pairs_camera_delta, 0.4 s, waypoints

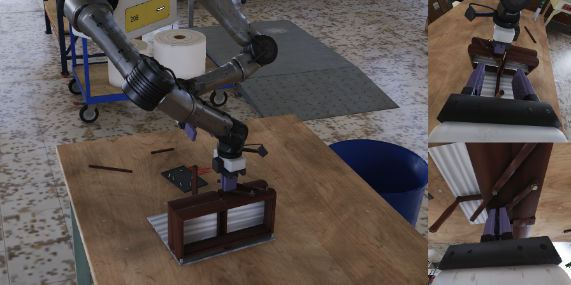R 42 122 1915, -2 89 46, 49 41 -77, 5. L -34 -31 2003, 44 71 -55, -88 21 -43, 54. Base. Camera 1174, 2 -89 -46

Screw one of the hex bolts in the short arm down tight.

R: position x=+0 y=+0 z=+0 rotation rx=+0.1 ry=+0.0 rz=+0.0 grip=-5 | L: position x=+0 y=+0 z=+0 | base forward=+0 left=+0 turn_left=+0.0
